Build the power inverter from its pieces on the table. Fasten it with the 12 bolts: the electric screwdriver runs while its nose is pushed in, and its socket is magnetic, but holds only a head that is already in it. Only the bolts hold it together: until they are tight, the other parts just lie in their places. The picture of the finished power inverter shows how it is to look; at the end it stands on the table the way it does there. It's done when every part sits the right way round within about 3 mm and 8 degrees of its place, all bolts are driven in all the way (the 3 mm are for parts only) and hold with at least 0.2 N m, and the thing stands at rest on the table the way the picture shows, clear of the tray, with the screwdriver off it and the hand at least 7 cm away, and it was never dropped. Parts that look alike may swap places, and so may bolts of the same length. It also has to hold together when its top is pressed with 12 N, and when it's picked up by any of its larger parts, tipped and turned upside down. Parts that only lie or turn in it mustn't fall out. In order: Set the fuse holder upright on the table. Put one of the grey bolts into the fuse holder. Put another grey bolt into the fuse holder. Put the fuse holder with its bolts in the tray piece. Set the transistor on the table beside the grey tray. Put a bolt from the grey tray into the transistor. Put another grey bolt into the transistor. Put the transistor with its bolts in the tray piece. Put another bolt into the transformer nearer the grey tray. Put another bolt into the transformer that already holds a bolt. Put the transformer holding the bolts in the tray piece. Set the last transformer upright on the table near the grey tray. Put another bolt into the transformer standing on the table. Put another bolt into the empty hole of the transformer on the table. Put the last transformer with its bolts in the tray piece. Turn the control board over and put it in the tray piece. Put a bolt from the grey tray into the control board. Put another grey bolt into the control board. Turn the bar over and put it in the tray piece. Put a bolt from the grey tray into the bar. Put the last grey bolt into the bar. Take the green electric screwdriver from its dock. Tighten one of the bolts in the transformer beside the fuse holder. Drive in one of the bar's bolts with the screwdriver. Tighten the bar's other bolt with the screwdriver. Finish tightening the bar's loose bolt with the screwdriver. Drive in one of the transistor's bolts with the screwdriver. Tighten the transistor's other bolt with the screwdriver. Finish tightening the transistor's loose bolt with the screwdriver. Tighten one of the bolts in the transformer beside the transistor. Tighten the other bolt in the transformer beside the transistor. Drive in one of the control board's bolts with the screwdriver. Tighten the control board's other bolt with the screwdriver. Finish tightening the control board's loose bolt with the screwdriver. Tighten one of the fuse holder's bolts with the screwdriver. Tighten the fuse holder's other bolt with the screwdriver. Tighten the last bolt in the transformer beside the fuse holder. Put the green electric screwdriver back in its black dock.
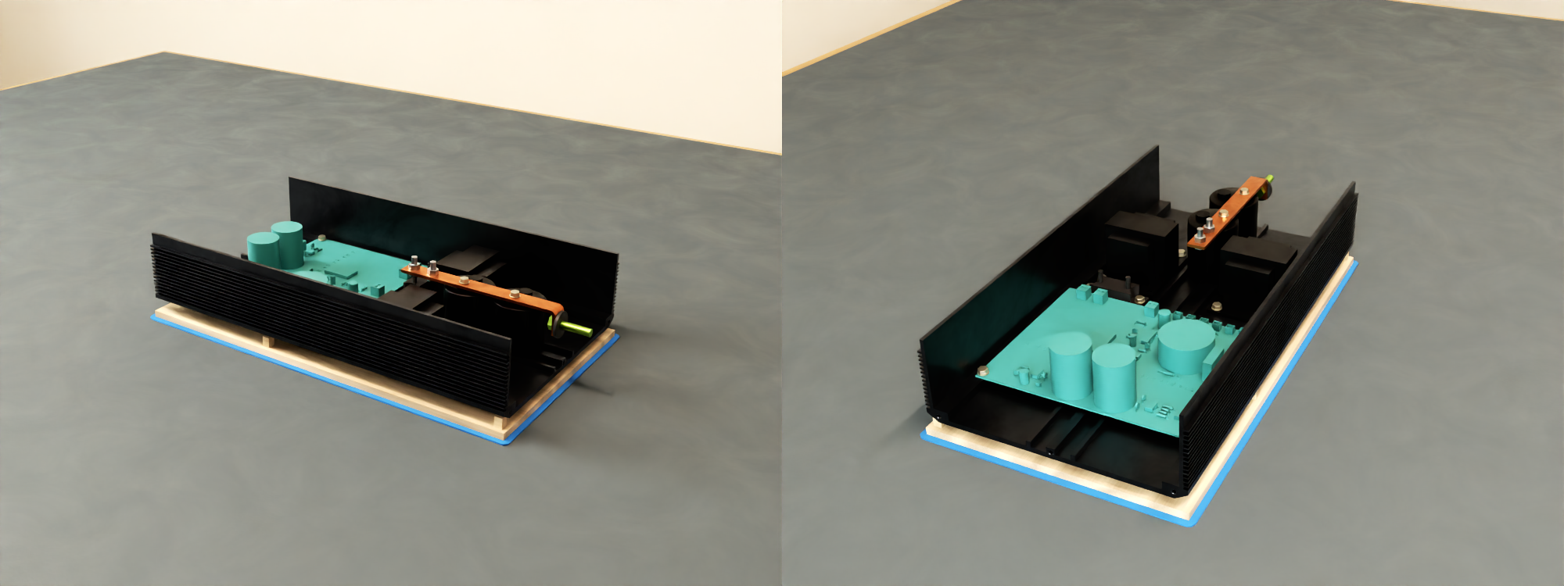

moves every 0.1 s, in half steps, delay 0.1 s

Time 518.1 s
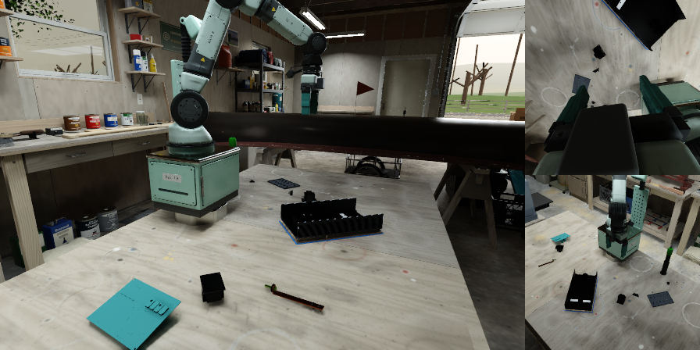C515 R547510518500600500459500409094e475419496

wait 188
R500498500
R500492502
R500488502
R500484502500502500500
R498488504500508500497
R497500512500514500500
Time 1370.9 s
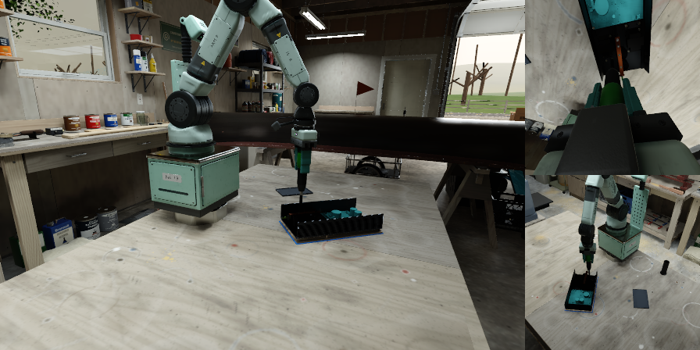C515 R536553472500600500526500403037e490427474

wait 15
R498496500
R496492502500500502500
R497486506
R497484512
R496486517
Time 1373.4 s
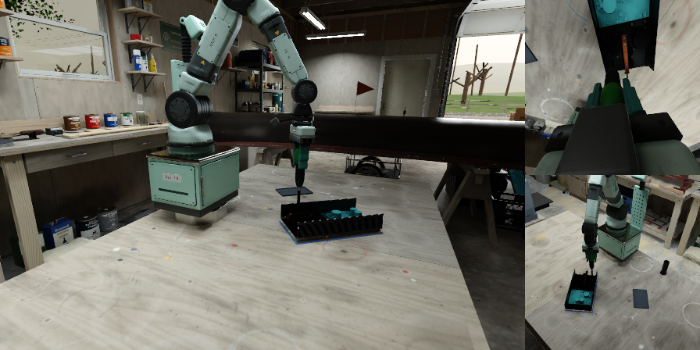C515 R535551477499600500526500403037e488425476

hold
hold
hold
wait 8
R500500500
R500504500
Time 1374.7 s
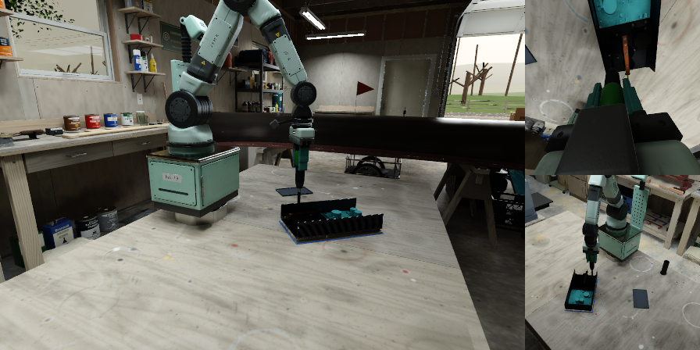C515 R535552477500600500526500403037e489426476

R500508500
R500510500
R500510500
R500504502
hold
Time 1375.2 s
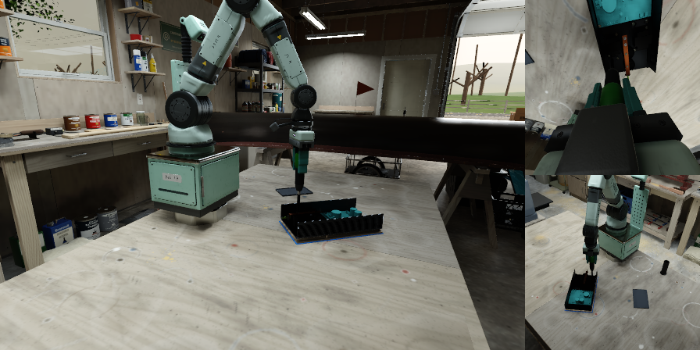C515 R535554477500600499526500403037e491427476

hold
hold
hold
hold
hold
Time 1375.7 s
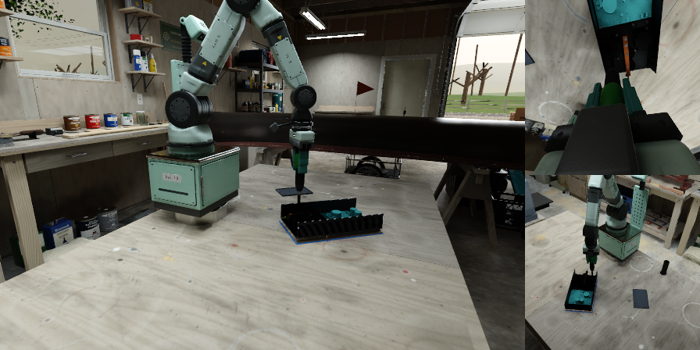C515 R535554477500600500526500403037e491427476

R500502500
R500506500
R500508500
hold
R500506502
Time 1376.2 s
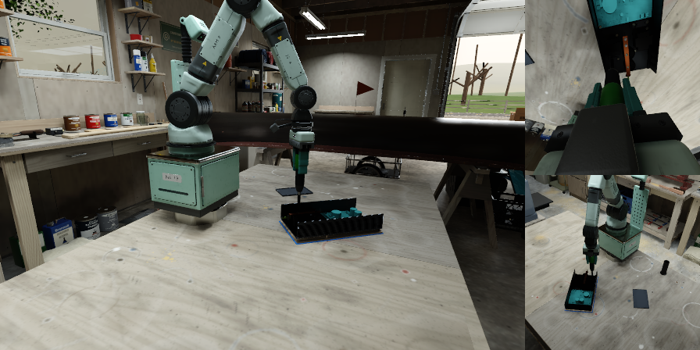C515 R535555477500600500526500403037e491427476

R500508502
R500508500
hold
R500508500
hold
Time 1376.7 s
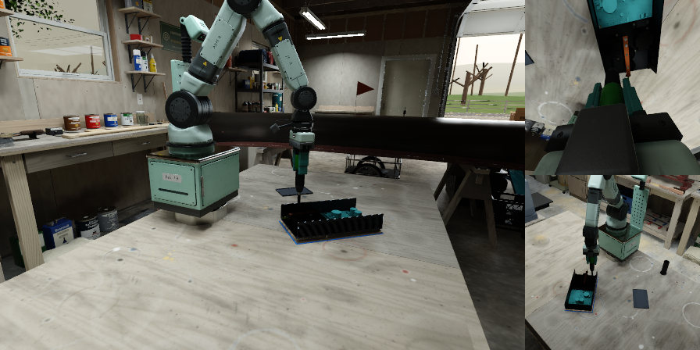C515 R535555477500600500526500403037e492427476

hold
R500508500
hold
hold
R498510502
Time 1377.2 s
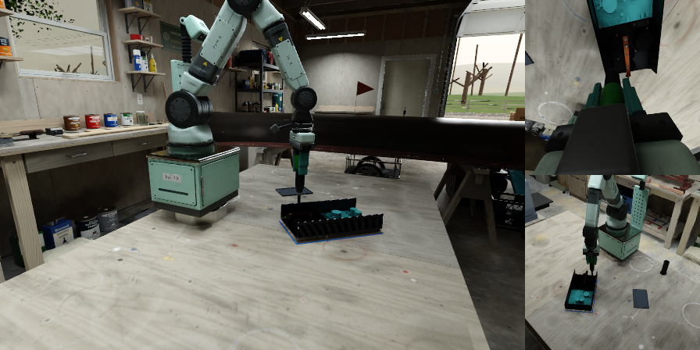C515 R535555477500600500526500403037e492428476

hold
R500508500
R500508500
hold
hold
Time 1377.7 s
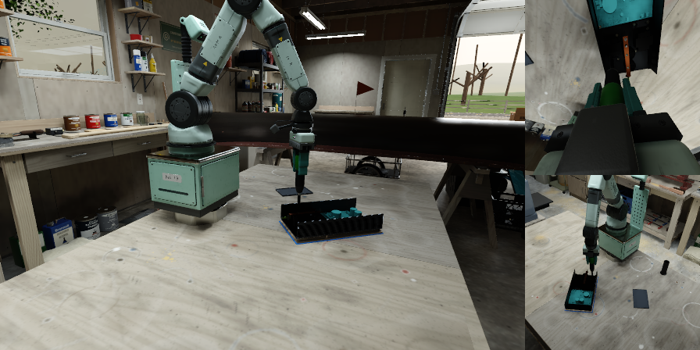C515 R535555477500600500526500403037e492428476

R500510500
hold
hold
hold
hold
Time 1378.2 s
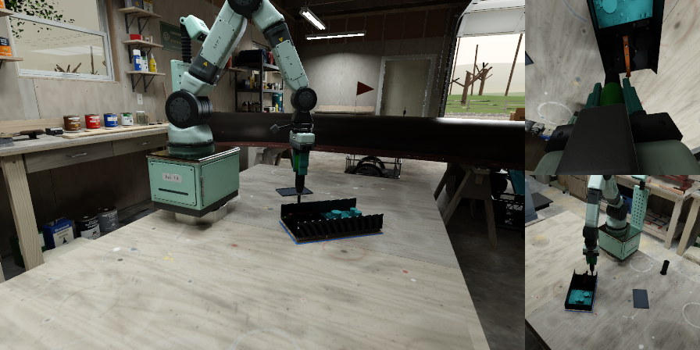C515 R535556477500600500526500403037e492428476

hold
hold
hold
hold
hold
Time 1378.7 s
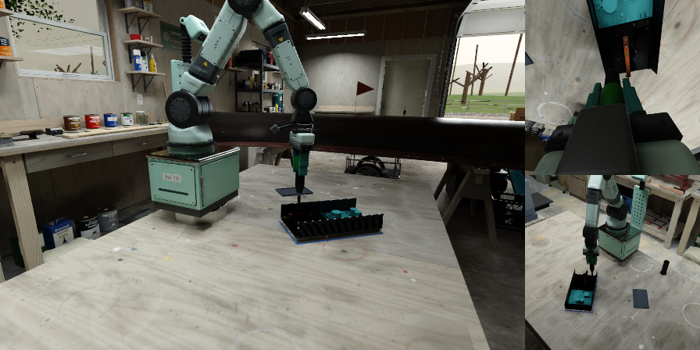C515 R535556477500600500526500403037e492428476

hold
hold
R500508500
R500510500
hold
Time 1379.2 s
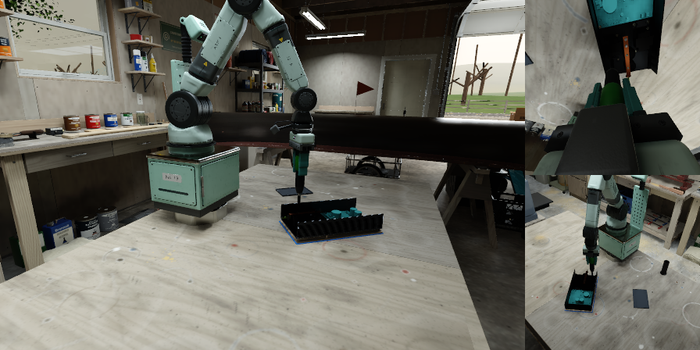C515 R535556477500600500526500403037e492428476

R498508502
hold
R500508500
R500508500
hold
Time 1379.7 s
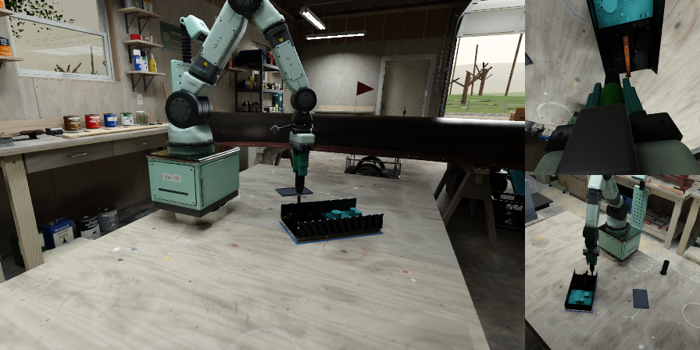C515 R535556477500600500526500403037e493428476

hold
hold
hold
hold
hold
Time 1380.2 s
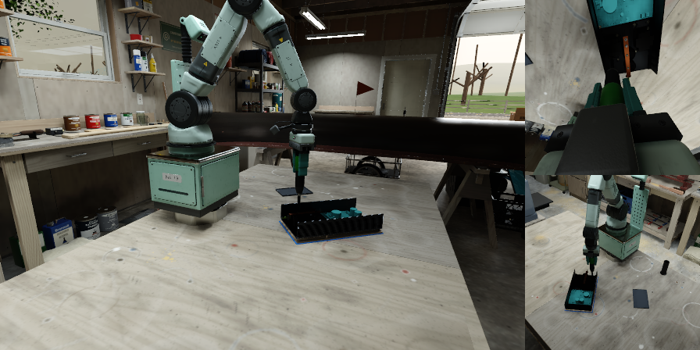C515 R535556477500600500526500403037e493428476

hold
R500510500
hold
hold
R498508500
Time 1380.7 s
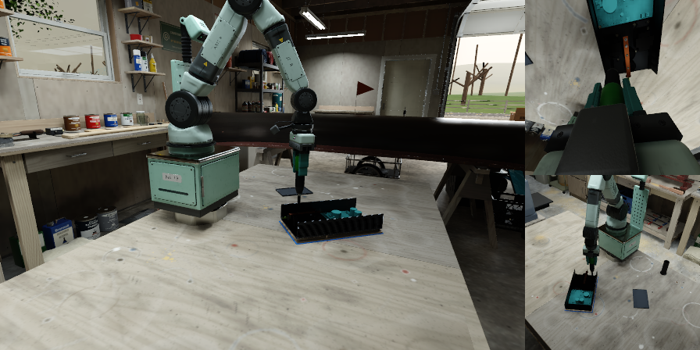C515 R535556477500600500526500403037e493428476

hold
hold
hold
hold
hold
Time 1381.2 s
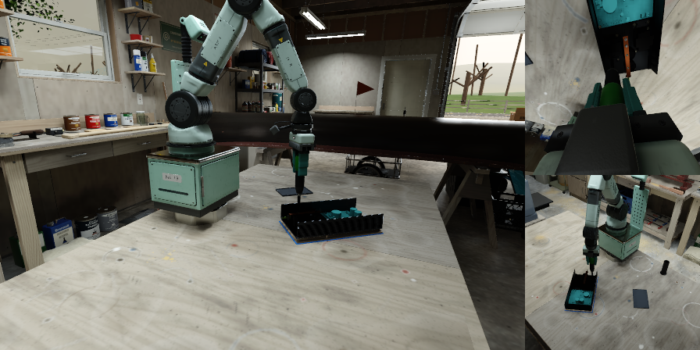C515 R535556477500600500526500403037e492428476

hold
hold
hold
hold
hold
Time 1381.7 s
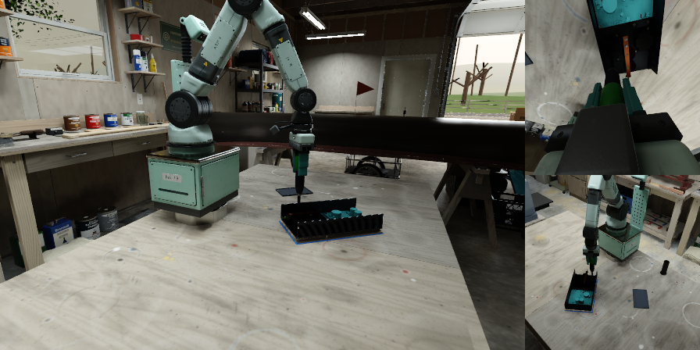C515 R535556477500600500526500403037e492428476

hold
hold
hold
R500502500
R500492500
